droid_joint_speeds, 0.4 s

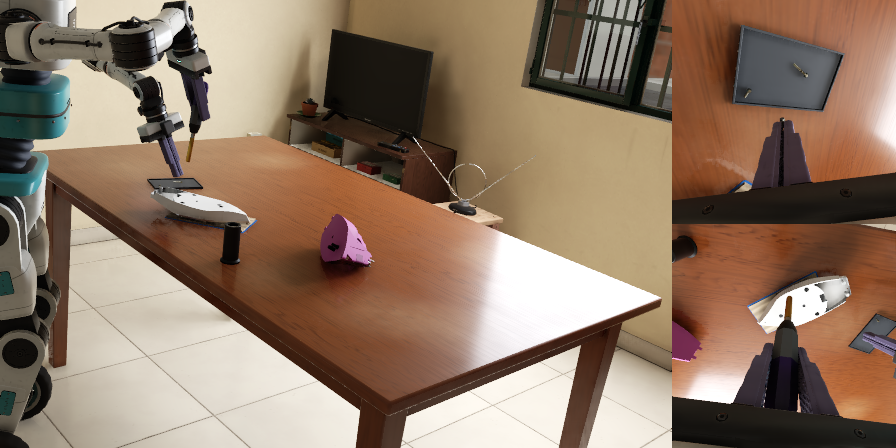R joints 97 39 -83 114 -94 81 -132, 464 -76 305, 28 23 -93, -49 87 7, 29. L joints 42 59 -71 123 38 -71 12, 426 230 58, 38 -5 -92, 76 59 28, 2. Torso joints 406. Base. Camera 335 -2084 726, 24 92 -32, 97 -21 12

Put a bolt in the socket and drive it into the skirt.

[0.03, -0.62, -0.02, -0.28, -0.03, 0.04, 0.30, 0.85, -0.09, -0.13, -0.36, 0.26, -1.13, -0.06, -0.41, 1.00, 0.000, 0.000, 0.000, 0.000]
